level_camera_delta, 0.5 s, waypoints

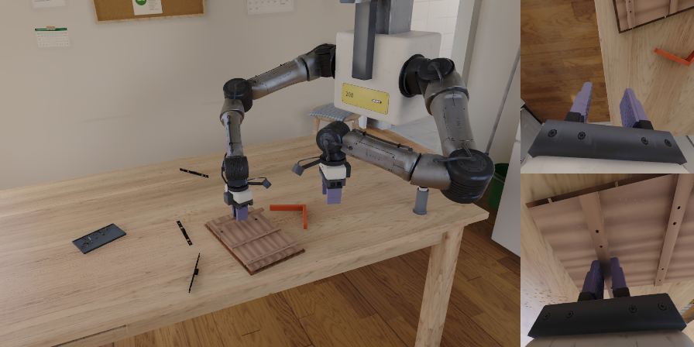R -99 707 1166, 0 100 0, 53 0 -85, 15. L 176 555 1005, -1 100 0, -8 0 100, 46. Base. Camera 763, -2 43 90, 100 4 0

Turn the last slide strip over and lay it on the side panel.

R502514500500500499485 L500500500500500500500 B500500500
